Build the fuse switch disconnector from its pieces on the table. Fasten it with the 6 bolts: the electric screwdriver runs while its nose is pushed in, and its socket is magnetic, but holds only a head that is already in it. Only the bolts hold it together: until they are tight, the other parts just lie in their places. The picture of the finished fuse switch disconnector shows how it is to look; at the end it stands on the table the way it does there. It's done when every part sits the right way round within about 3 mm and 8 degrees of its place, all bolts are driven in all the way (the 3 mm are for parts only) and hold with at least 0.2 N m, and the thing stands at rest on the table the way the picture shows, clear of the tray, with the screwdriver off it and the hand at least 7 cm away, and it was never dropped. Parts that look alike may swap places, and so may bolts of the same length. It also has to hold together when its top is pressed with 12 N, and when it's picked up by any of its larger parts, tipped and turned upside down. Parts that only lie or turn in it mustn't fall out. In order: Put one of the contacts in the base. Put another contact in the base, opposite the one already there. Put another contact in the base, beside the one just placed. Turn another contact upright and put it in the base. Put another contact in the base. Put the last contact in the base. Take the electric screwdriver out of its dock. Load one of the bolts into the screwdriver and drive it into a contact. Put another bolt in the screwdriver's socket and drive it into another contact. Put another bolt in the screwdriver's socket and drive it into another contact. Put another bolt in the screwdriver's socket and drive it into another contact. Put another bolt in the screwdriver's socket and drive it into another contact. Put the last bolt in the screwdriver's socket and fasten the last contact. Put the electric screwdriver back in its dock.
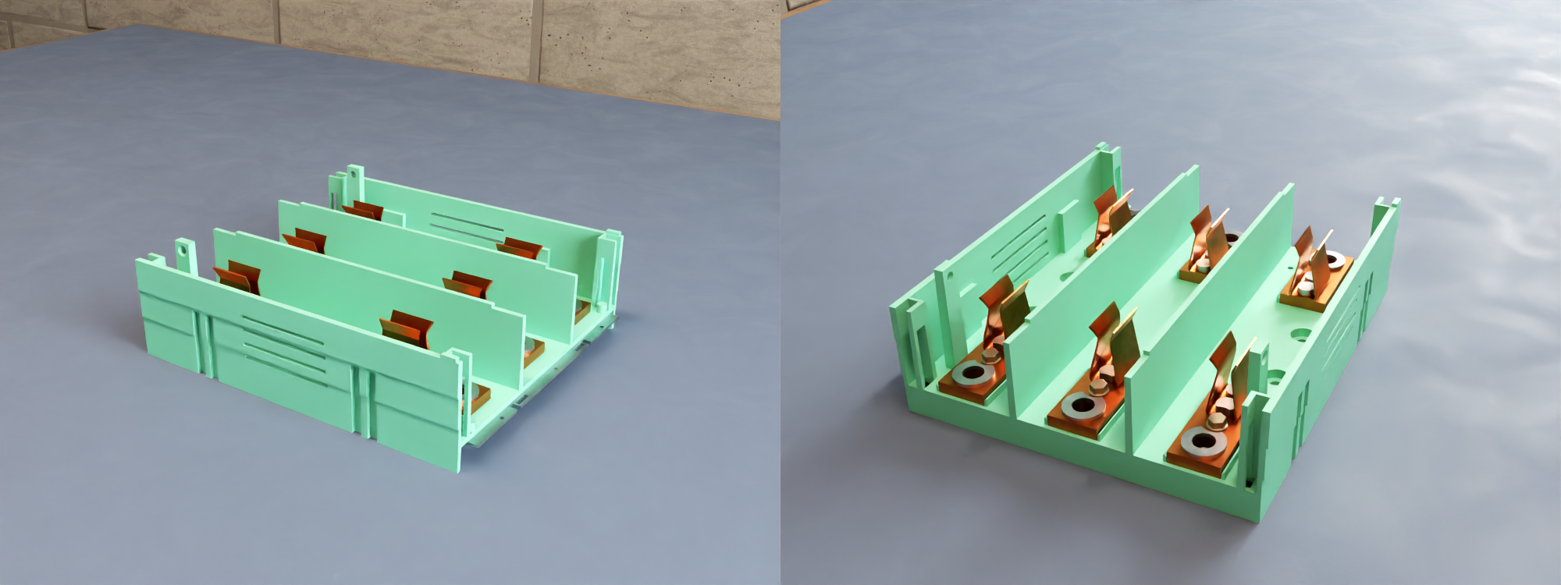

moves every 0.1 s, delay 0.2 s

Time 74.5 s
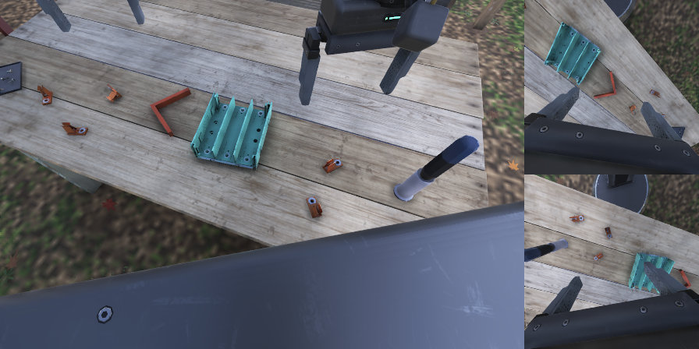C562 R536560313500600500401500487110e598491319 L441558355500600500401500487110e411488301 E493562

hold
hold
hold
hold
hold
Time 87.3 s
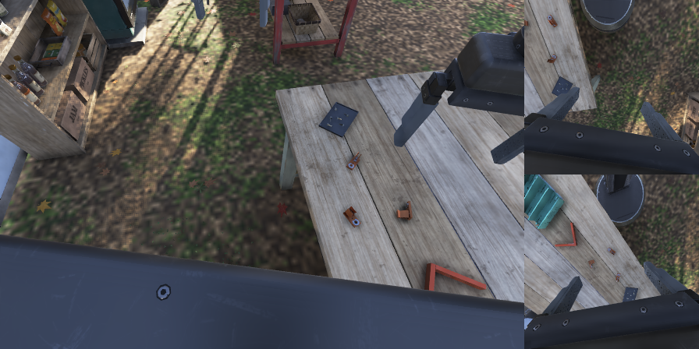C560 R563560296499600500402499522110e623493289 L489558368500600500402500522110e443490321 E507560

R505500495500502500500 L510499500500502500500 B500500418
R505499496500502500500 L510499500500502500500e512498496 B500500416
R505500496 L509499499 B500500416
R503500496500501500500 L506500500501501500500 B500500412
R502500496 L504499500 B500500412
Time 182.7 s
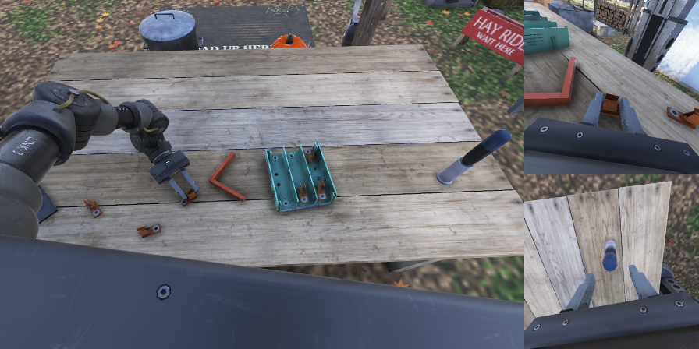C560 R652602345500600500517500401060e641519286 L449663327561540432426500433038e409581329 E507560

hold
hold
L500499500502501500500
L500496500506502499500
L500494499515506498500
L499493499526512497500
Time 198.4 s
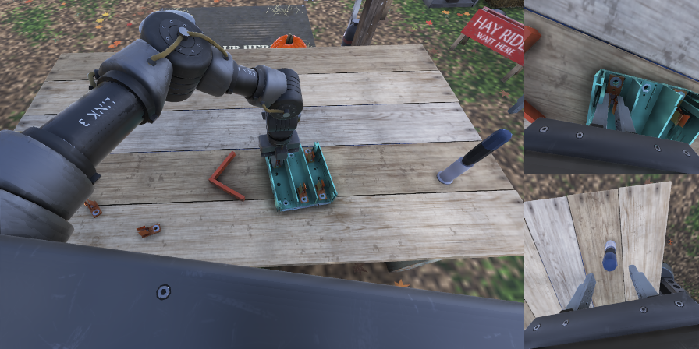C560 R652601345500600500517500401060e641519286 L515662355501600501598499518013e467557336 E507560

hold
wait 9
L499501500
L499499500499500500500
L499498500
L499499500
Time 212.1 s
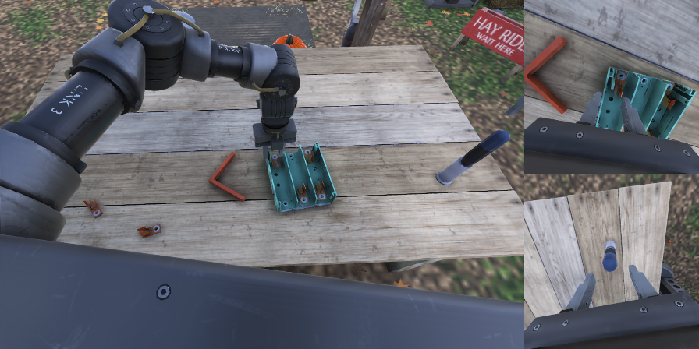C560 R652602345500600500517500401060e641520286 L509649354500600501598500518036e458553339 E507560

L442500484499494500500e441497502
L440503484499493500500
L440504485500492500500
L439504485500492500500
L438502485500492500500e441498488
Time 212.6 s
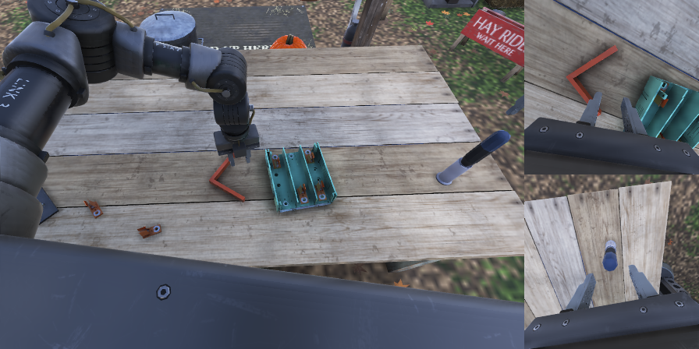C560 R652602345500600500517500401060e641520286 L483648347501600500596499527036e432551341 E507560

L438501485499492500500
L438500486499492500500
L441499487499493500500
L442500487500493501500
L443501487500492501500e450496471
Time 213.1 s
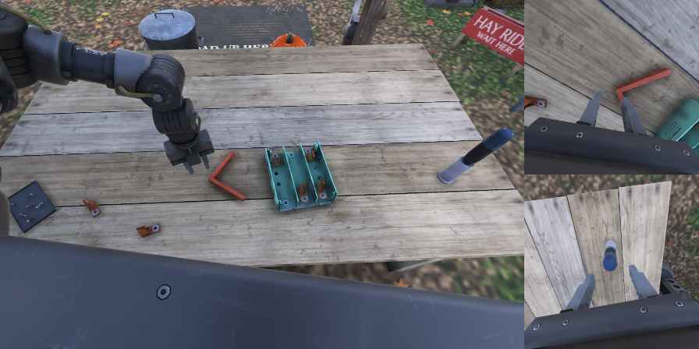C560 R652600345500600500517500401060e641519286 L454647340501600501592499540036e403549334 E507560

L443502487500492500500
L442503486500492500500
L440503484500492500500
L441501484500493500500
L440500483500493500500
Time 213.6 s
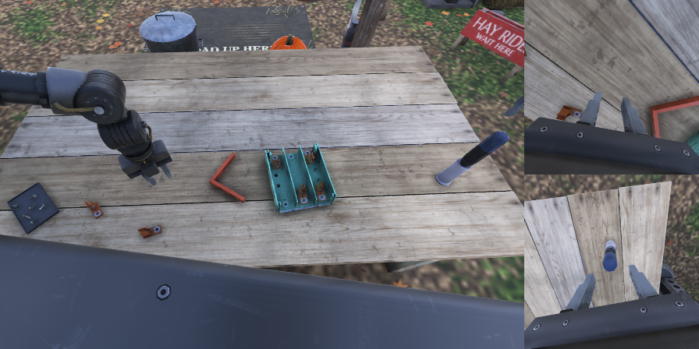C560 R652603345500600500517500401060e641520286 L426651334501600501586499551036e378551319 E507560

L439502484500492501500
L441502486500492501500
L442502487500493501500
L444500488500494500500
L446501488500495500500
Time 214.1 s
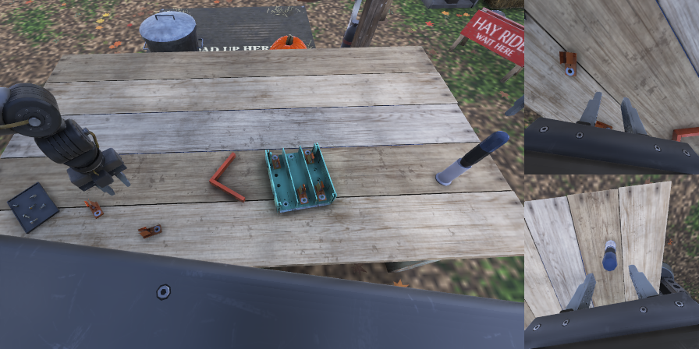C560 R652603345500600500517500401060e641520286 L398651326500600501579499562036e358551296 E507560

L450505489500496500500
L461512491
L475516494
L489515497
L497511498
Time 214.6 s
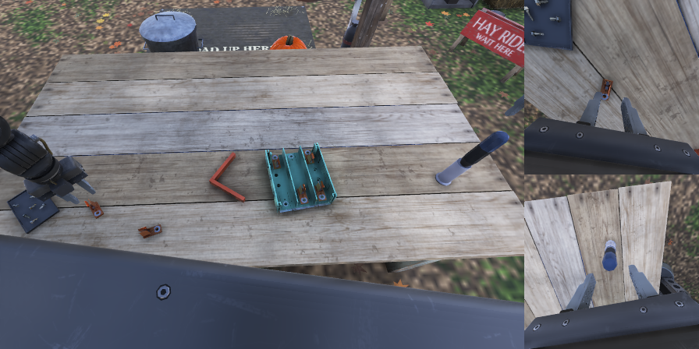C560 R652603345500600500517500401060e642520286 L375654321500600501575499567036e350551277 E507560

L500506500
hold
hold
hold
L501500500
hold
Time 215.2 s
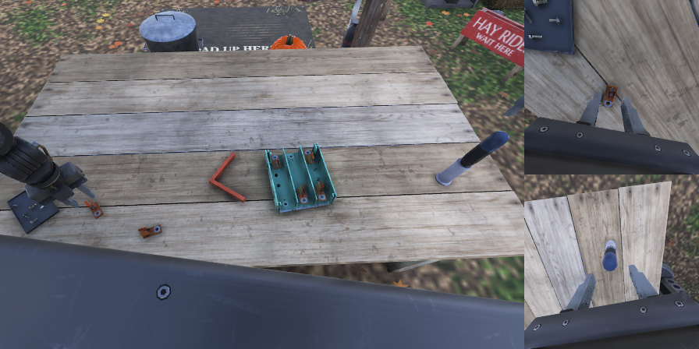C560 R652603345500600500517500401060e641520286 L373658320500600501575500567036e350552277 E507560

hold
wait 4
L500501500
L500506499
L500513499
L500519500
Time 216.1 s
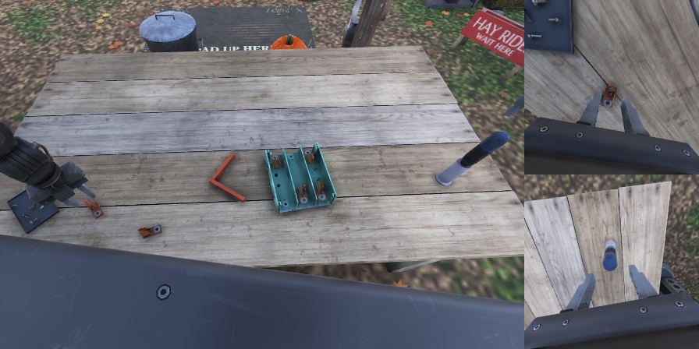C560 R652603345500600500517500401060e641520286 L373658320500600501575499567036e350552277 E507560

L499522500
L499517500
L500510499
L501504500
hold
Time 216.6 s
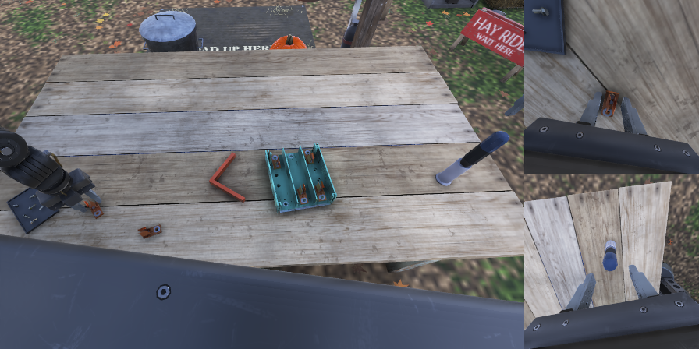C560 R652603345500600500517500401060e641520286 L373667320500600500575500567036e351555280 E507560

hold
L500500500500499500473
hold
hold
hold
hold
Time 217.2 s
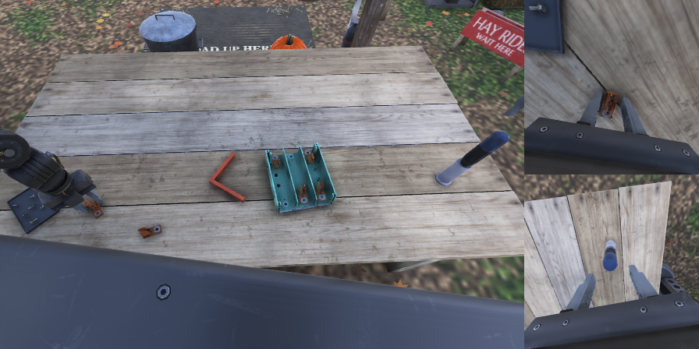C560 R652603345500600500517500401060e641520286 L373667320500600501574500567029e351555281 E507560

hold
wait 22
L500498500500500500490
L500492499
L501485499
L506478500
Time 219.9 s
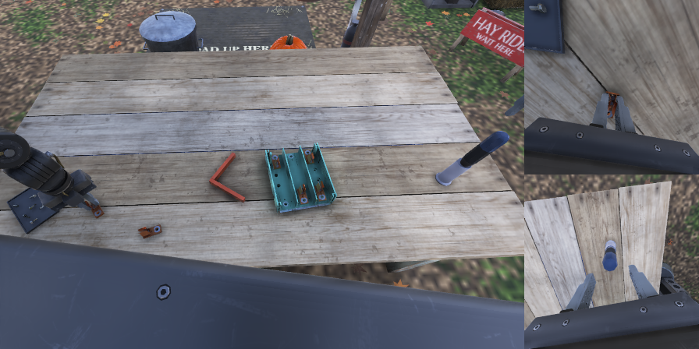C560 R652603345500600500517500401060e641520286 L373667320500600501574500567013e351555281 E507560

L514475500500501500500
L529478502500502500500
L542483503499503500500
L553488503499504500500
L558490503500506500500e518500538
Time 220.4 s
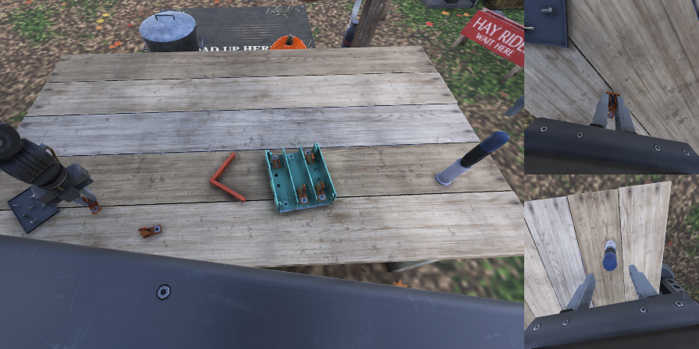C560 R652603345500600500517500401060e642520286 L378658320500600501575499566013e350552279 E507560

L561492502500507500500
L561492503500507500500
L561494502499507499500
L560496503499508500500
L560496503500508500500
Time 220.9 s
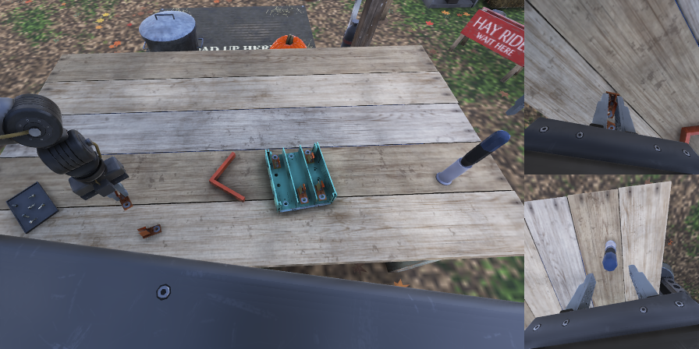C560 R652602345500600500517500401060e641520286 L405653322500600501581500559013e359552297 E507560

L559495505500508500500e547501548
L560496505500507499500
L559496505500507499500
L559497505500507500500
L559496506500508500500
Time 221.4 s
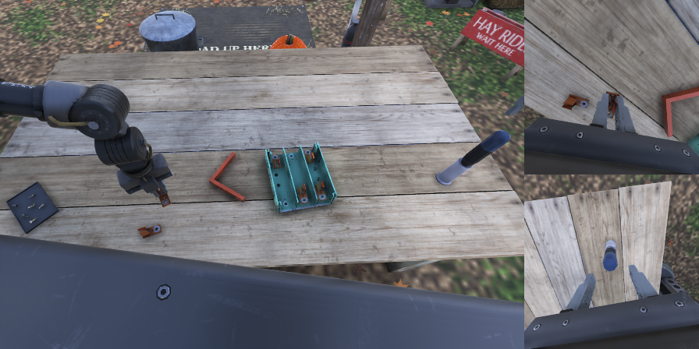C560 R652602345500600500517500401060e641520286 L434651324500600501587500549013e380554320 E507560

L559494505500508500500e561498529
L559492503500508499500
L559490502500508499500e564485522
Re501501499 L558490501500508500500e565482518
L559491501500508500500
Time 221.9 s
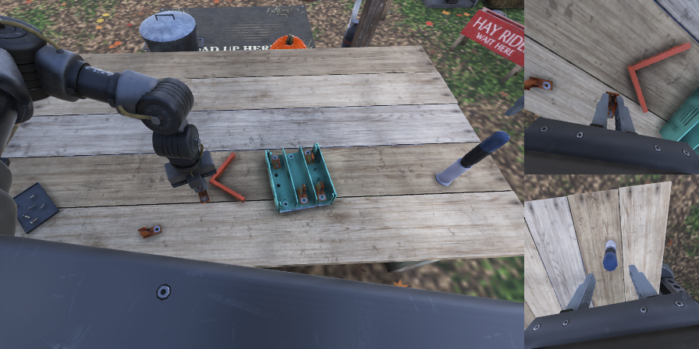C560 R652603345500600500517500401060e641520286 L462649326500600501593499537013e408555335 E507560

L560492501500507500500
L559496502500507500500
L558494505500507500500
L557494506500506499500e554494497
L554496505500505499500
